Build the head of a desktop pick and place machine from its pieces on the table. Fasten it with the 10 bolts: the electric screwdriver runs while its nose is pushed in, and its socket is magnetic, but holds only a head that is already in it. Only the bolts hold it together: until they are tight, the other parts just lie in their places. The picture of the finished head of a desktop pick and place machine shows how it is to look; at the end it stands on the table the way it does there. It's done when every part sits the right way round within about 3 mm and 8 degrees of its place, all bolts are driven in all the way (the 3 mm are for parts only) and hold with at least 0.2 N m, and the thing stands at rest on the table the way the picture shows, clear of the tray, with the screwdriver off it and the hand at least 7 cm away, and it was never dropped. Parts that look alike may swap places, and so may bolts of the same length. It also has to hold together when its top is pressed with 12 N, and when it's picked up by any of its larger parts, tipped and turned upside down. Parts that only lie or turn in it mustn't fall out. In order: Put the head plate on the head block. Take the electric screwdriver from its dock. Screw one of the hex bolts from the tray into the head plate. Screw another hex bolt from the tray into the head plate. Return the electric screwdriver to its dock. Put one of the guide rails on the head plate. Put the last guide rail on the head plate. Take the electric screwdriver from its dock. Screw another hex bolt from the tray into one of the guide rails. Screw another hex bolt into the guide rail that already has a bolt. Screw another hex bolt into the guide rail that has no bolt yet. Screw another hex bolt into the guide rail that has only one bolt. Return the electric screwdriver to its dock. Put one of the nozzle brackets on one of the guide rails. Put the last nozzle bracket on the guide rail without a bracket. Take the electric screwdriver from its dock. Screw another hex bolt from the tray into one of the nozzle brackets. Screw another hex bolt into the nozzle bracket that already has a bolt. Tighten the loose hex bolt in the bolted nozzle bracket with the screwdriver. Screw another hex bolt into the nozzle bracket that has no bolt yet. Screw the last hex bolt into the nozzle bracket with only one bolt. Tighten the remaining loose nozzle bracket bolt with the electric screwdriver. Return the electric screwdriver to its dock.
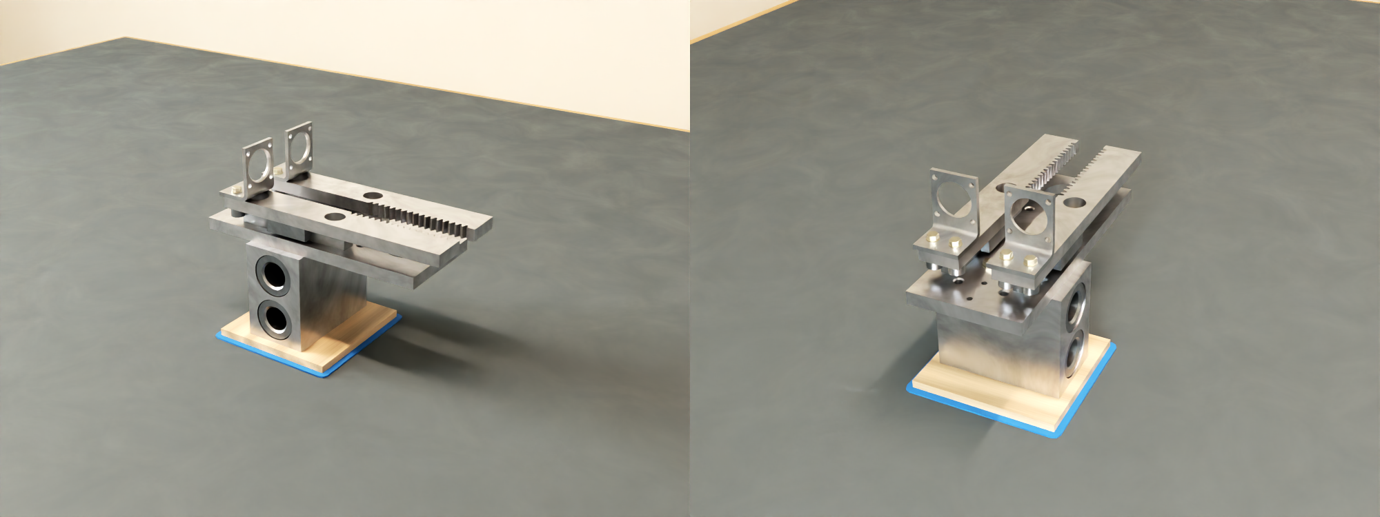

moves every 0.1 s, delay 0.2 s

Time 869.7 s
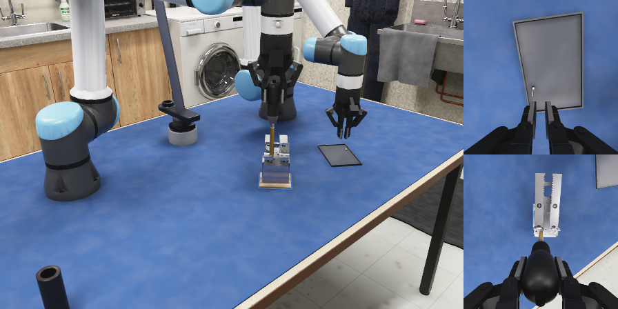C526 R527581498499600505600501494035 L591632558500600500400500503025

L501501499500513500500
L501501499500515500500
L501501499500516500500
L501502500500517500500
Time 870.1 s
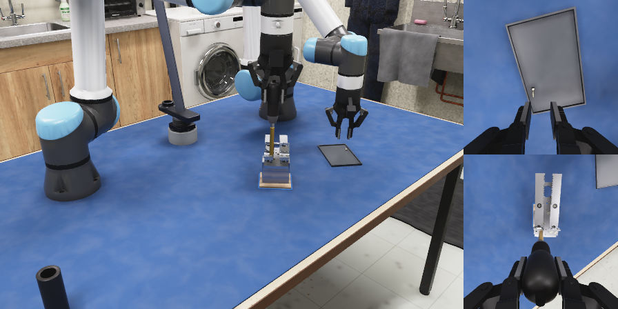C526 R527581498499600505600501494035 L591632557500600500402500519025

L501502500500517500500
L501501499500516500500
L501501499500517500500
L501501499500517500500
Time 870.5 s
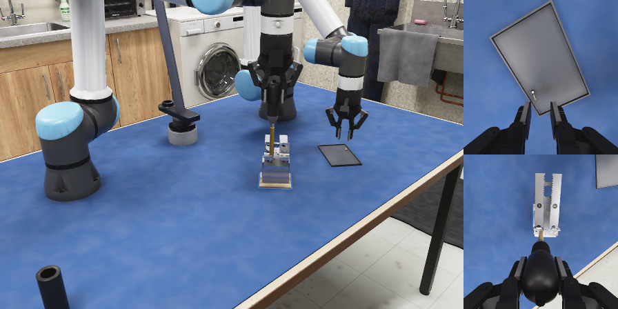C526 R527581498499600505600501494035 L592633557500600500410500543025

L501502500500516500500
L501501499500516500500
L501501499500517500500
L501501499500517500500
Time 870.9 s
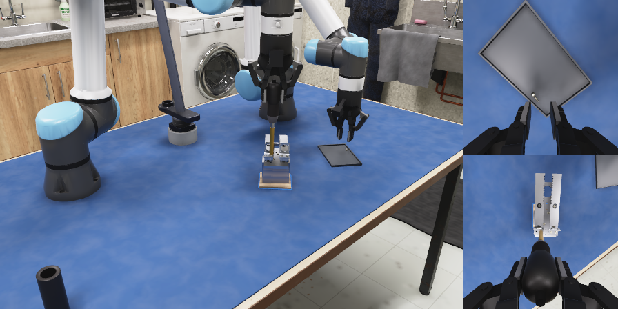C526 R527581498499600505600501494035 L592634557500600500424500565025

L501502500500516500500
L501502499500516500500
L501501499500516500500
L501501499500516500500
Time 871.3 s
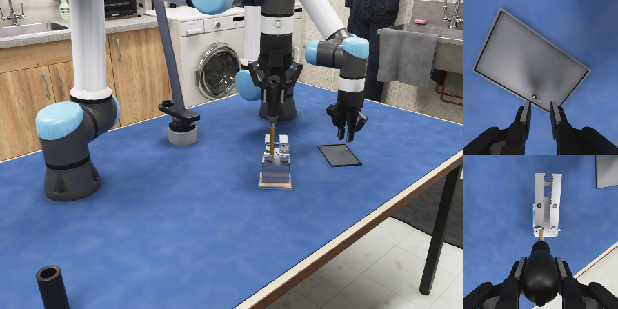C526 R527581498499600505600501494035 L593634557500600500443500582025

L501501500500517500500
L501502500500517500500
L501502499500517500500
L501501499500515500500
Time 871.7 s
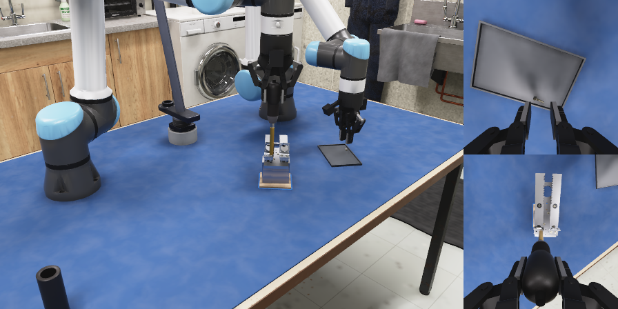C526 R527581498499600505600501494035 L593635556500600500466500594025

L501500499500513500500
L500501500500510500500
L500501500500506500500
hold
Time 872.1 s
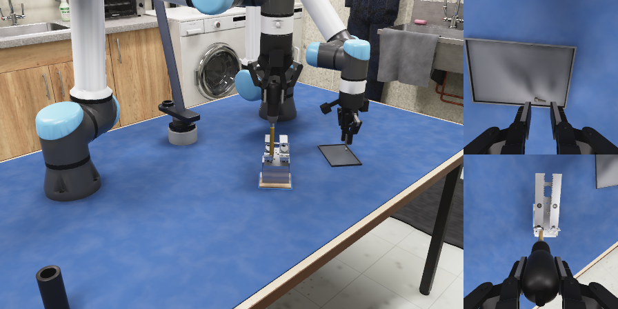C526 R527581498499600505600501494035 L593635556500600500487500599025

hold
hold
hold
hold
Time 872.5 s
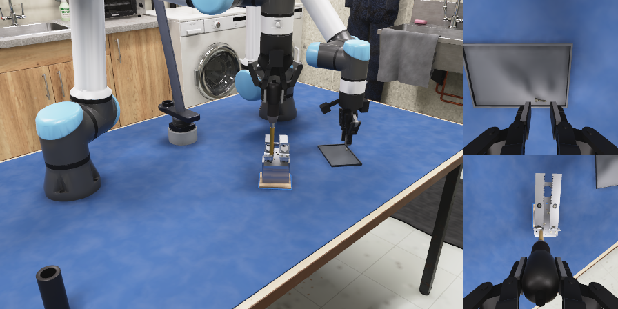C526 R527581498499600505600501494035 L593635556500600500490500600025

hold
hold
hold
hold
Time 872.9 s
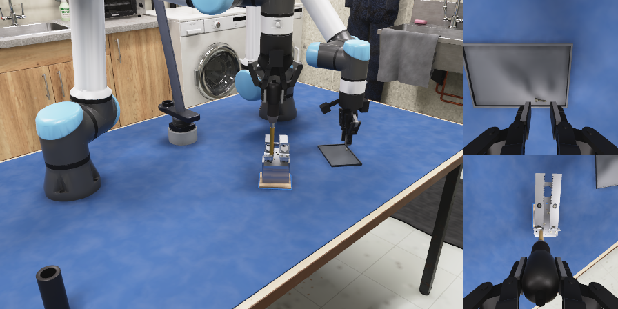C526 R527581498499600505600501494035 L593635556500600500490500600025

hold
hold
hold
hold
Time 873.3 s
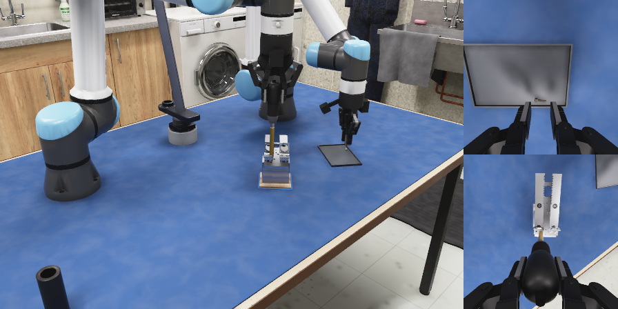C526 R527581498499600505600501494035 L593635556500600500490500600025

hold
hold
hold
hold
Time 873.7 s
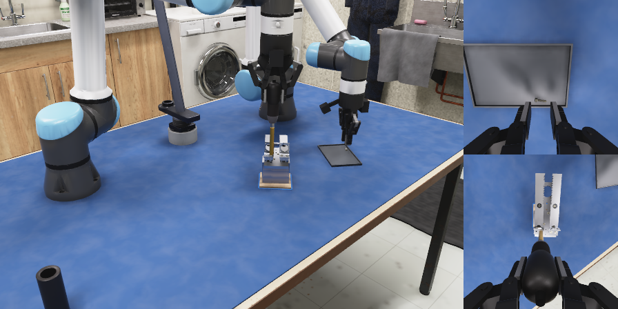C526 R527581498499600505600501494035 L593635556500600500490500600025

hold
hold
hold
hold
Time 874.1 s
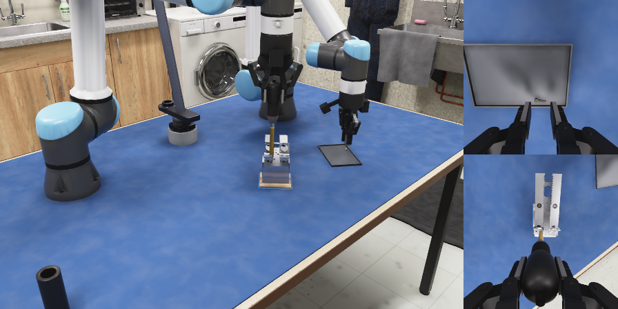C526 R527581498499600505600501494035 L593635556500600500490500600025

hold
hold
hold
hold
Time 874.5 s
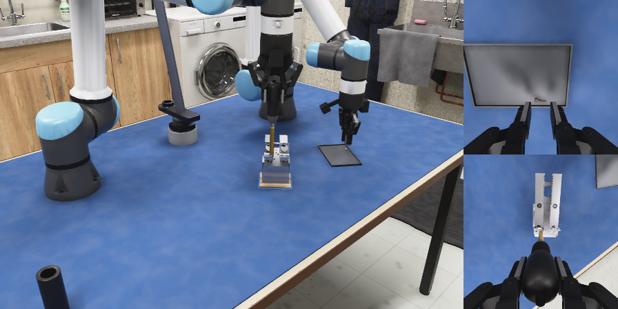C526 R527581498499600505600501494035 L593635556500600500490500600025

hold
hold
hold
hold
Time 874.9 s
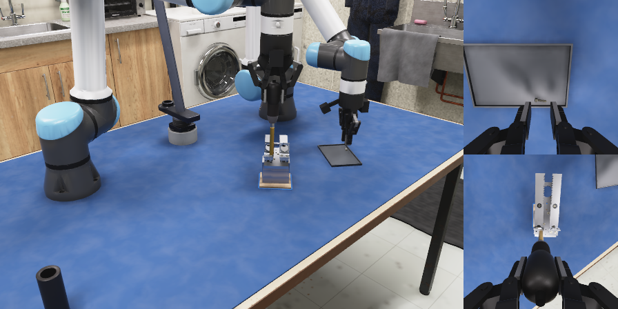C526 R527581498499600505600501494035 L593635556500600500490500600025

hold
hold
hold
hold
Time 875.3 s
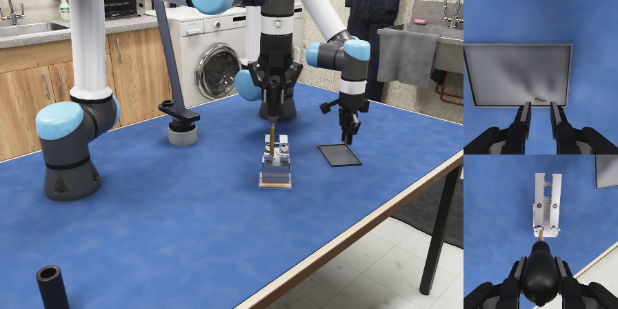C526 R527581498499600505600501494035 L593635556500600500490500600025

hold
hold
hold
hold
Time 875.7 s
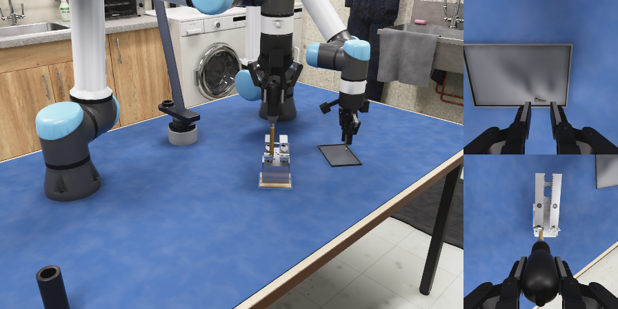C526 R527581498499600505600501494035 L593635556500600500490500600025

hold
hold
L500501500
L500503500
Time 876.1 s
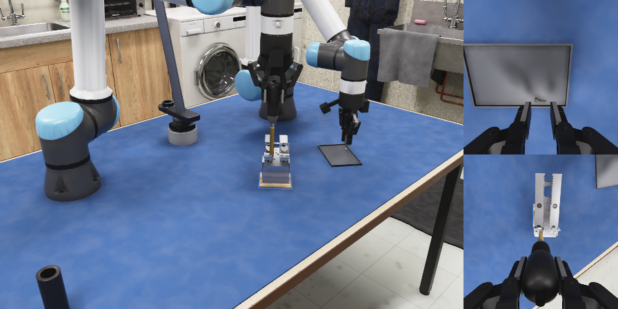C526 R527581498499600505600501494035 L593635556500600500490500600025

L500505500
L500507500
L500509500
L500509500
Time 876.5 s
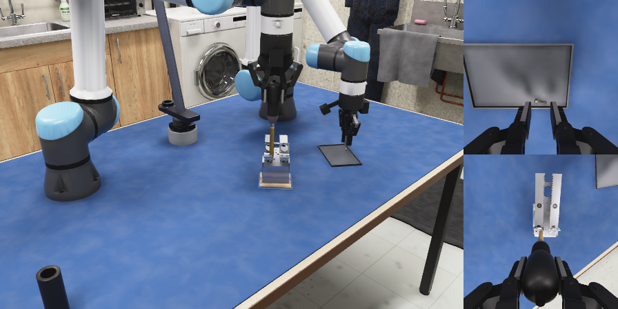C526 R527581498499600505600501494035 L594637556500600500490500600025

L500508500
L500507500
L500505500
L500503500
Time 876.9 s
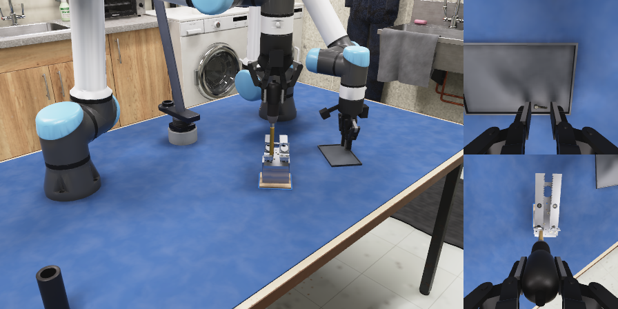C526 R527581498499600505600501494035 L594641556500600500490500600025

hold
hold
hold
hold
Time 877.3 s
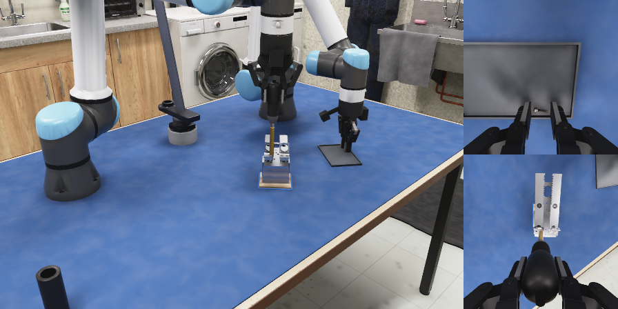C526 R527581498499600505600501494035 L594642556500600500490500600025

hold
hold
hold
L500500500500500500494
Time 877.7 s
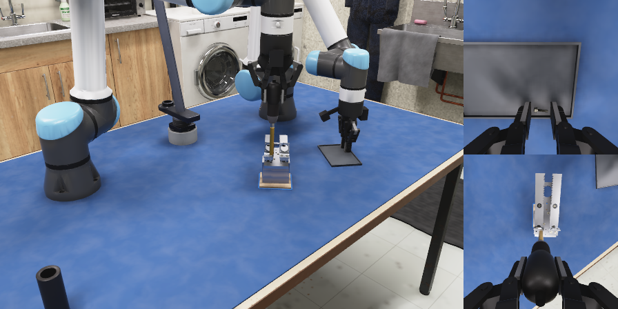C526 R527581498499600505600501494035 L594642556500600500490500600025

hold
hold
hold
hold
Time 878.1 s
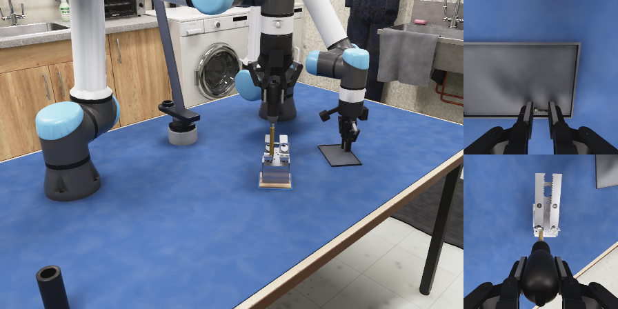C526 R527581498499600505600501494035 L594642556500600500490500600019

hold
L500500500500500500494
hold
hold
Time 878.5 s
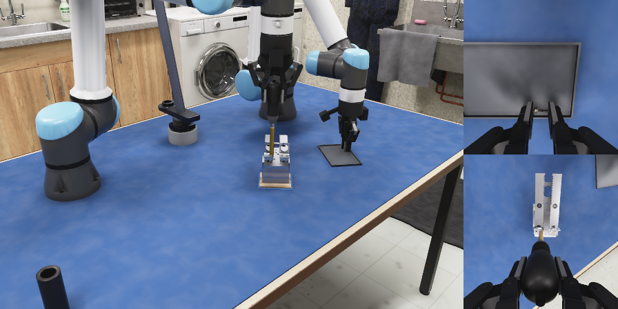C526 R527581498499600505600501494035 L594642556500600500490500600019

hold
hold
hold
hold
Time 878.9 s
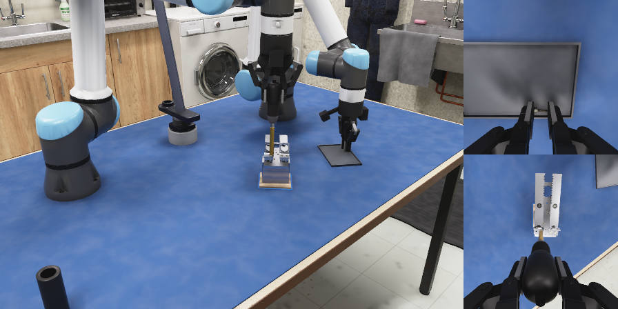C526 R527581498499600505600501494035 L594642556500600500490500600017

L499500500
L498500500
L495499500
L493499499
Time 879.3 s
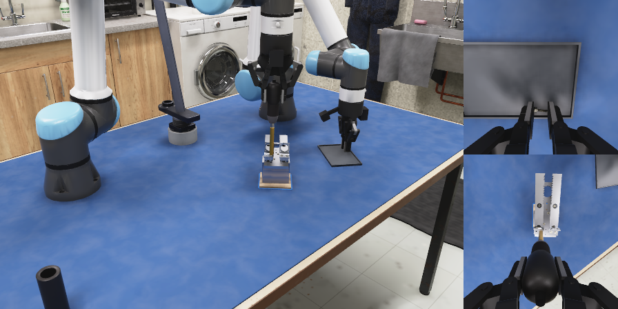C526 R527581498499600505600501494035 L593642556500600500490500600017

L491500499
L489500499
L491500499
L494500499
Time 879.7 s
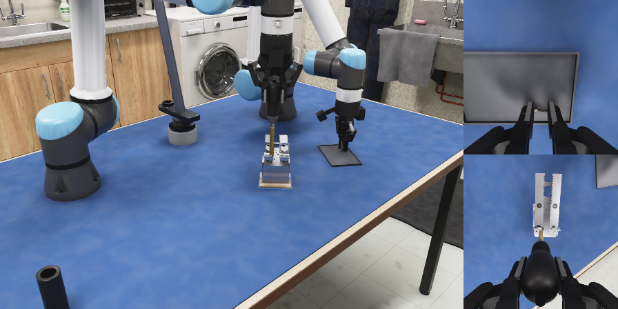C526 R527581498499600505600501494035 L590642556500600500490500600017

hold
hold
hold
hold
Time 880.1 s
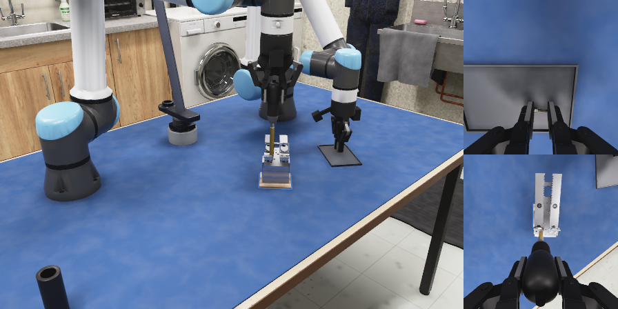C526 R527581498499600505600501494035 L588642555500600500490500600017

hold
hold
hold
hold
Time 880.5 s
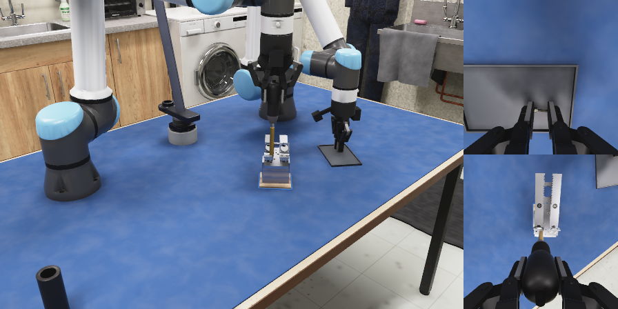C526 R527581498499600505600501494035 L588642555500600500490500600017

hold
hold
hold
hold
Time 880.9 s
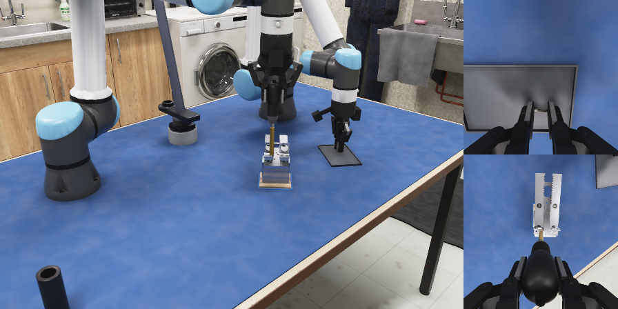C526 R527581498499600505600501494035 L588642555500600500490500600017

hold
L499500500500500500514
L500500500500500500508
hold
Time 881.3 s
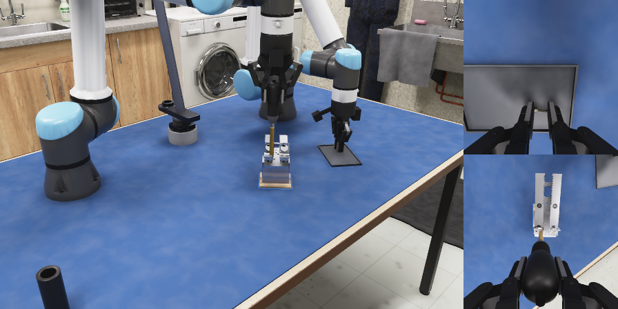C526 R527581498499600505600501494035 L588642555500600500490500600018

L500500500
L499499500
L500497500
L500495500500499500483
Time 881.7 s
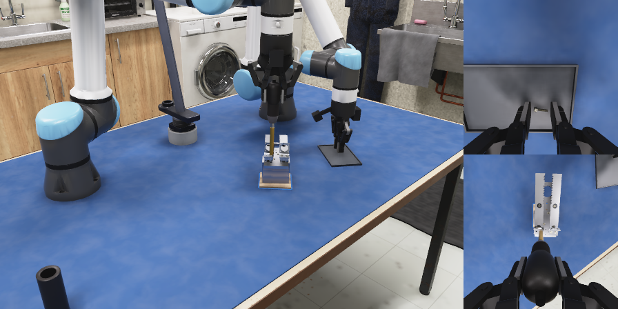C526 R527581498499600505600501494035 L588642555500600500490500600026

L500493500500497500500
L500492500500494500500
L501494501500490500500
L501496501500487500500
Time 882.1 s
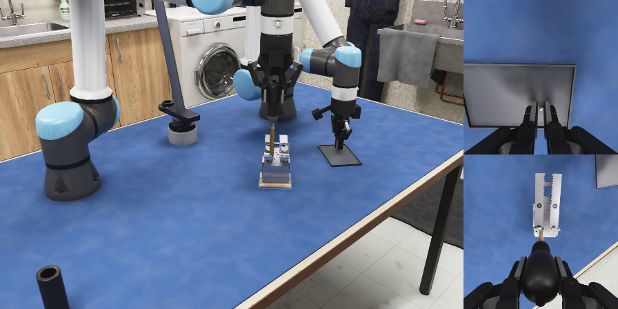C526 R527581498499600505600501494035 L587639555500600500487500599007

L500498500500485500500
L500498500500484500500
L501499501500484500500
L501499501500484500500
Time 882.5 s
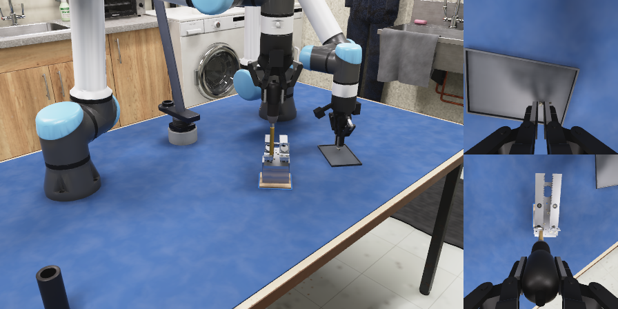C526 R527581498499600505600501494035 L588638556500600500467500594007

L500499501500484500500
L500498501500484500500
L501498501500484500500
L501499500500484500500
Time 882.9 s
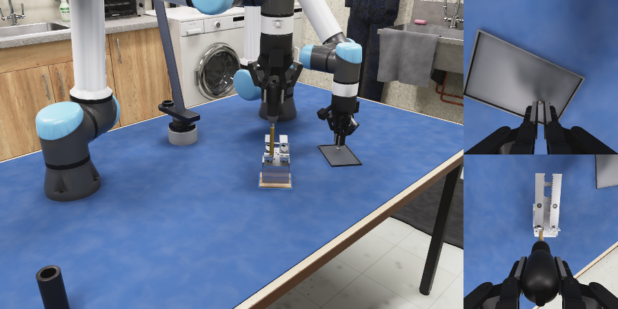C526 R527581498499600505600501494035 L588637556500600500445500583007

L500499500500484500500
L500499501500484500500
L501499501500484500500
L501499501500484500500
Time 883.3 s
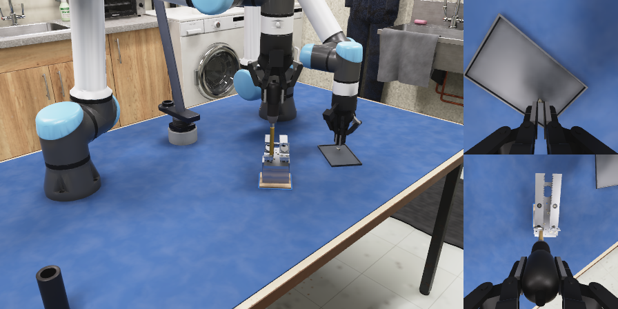C526 R527581498499600505600501494035 L588637556500600500426500567007

L500499501500484500500
L500499501500484500500
L500499501500484500500
L501498500500485500500
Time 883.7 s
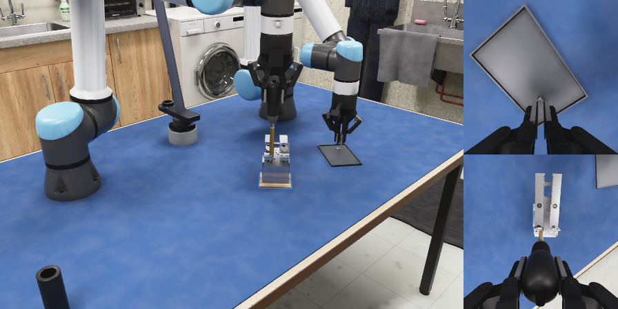C526 R527581498499600505600501494035 L588636557500600500412500547007

L501498500500486500500
L500499501500488500500
L500500501500492500500
L500500500500495500500
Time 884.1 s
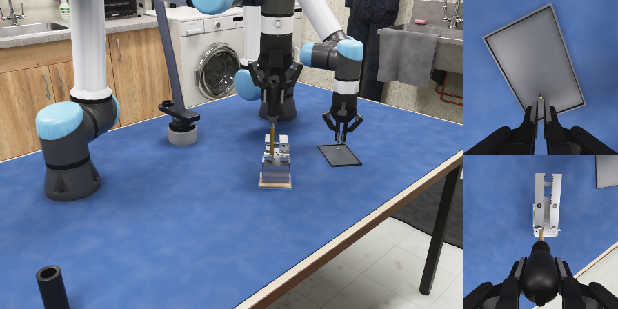C526 R527581498499600505600501494035 L589635557500600500403500525007

hold
hold
hold
hold
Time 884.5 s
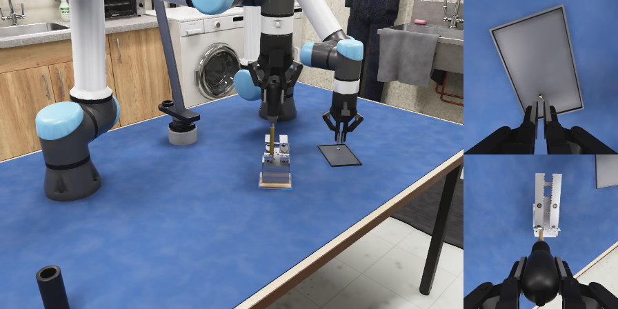C526 R527581498499600505600501494035 L589635557500600500402500519007

hold
hold
hold
hold
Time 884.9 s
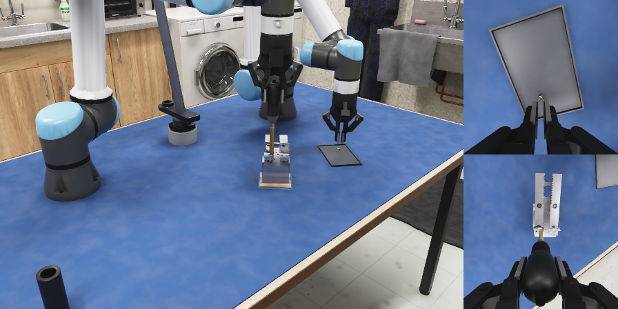C526 R527581498499600505600501494035 L589635557500600500402500519007

hold
hold
hold
hold
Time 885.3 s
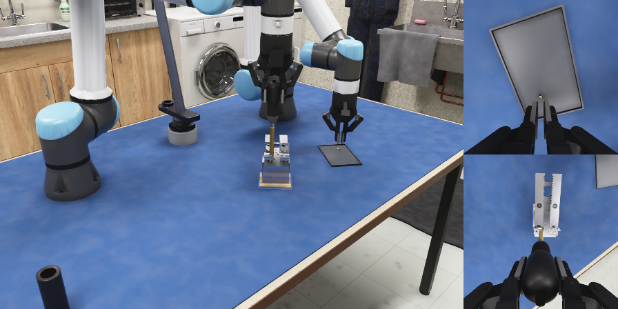C526 R527581498499600505600501494035 L589635557500600500402500519007

hold
hold
hold
hold
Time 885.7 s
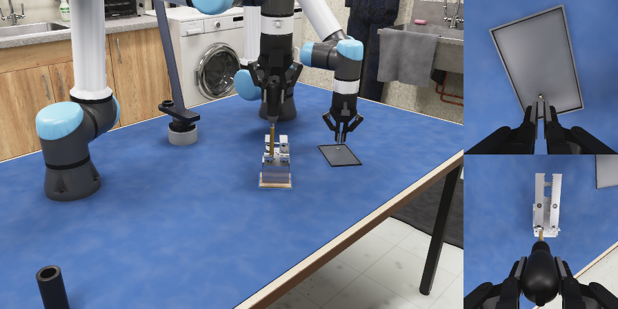C526 R527581498499600505600501494035 L589635557500600500402500519007

hold
hold
hold
hold
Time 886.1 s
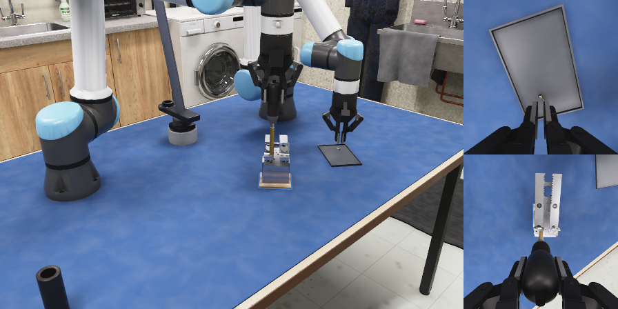C526 R527581498499600505600501494035 L589635557500600500402500519007

hold
hold
hold
hold
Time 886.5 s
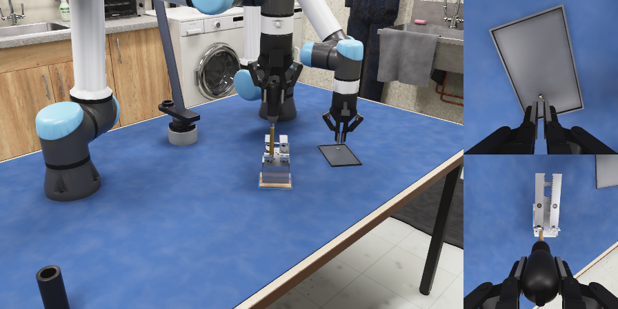C526 R527581498499600505600501494035 L589635557500600500402500519007

hold
hold
hold
hold
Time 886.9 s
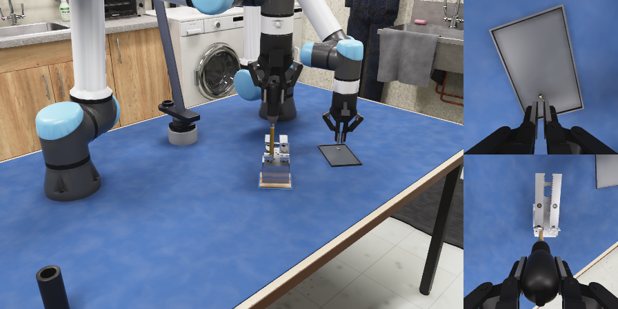C526 R527581498499600505600501494035 L589635557500600500402500519007

hold
hold
hold
hold
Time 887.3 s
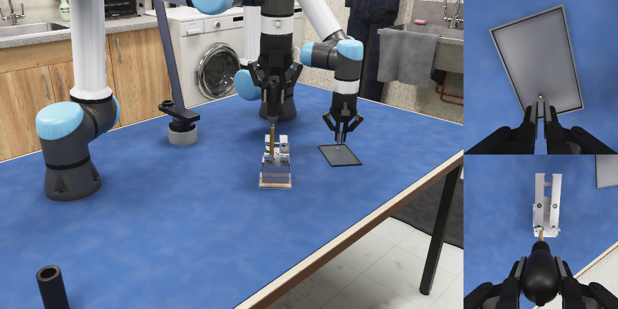C526 R527581498499600505600501494035 L589635557500600500402500519007

hold
hold
hold
hold
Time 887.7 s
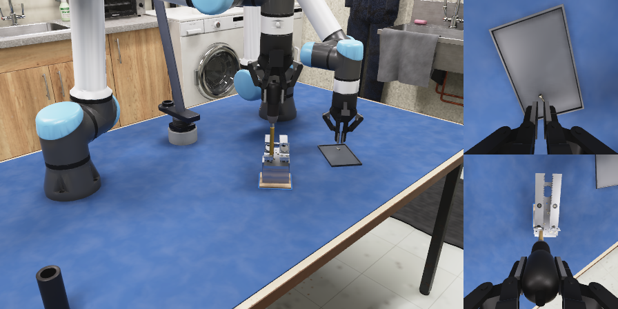C526 R527581498499600505600501494035 L589635557500600500402500519007

hold
hold
hold
hold
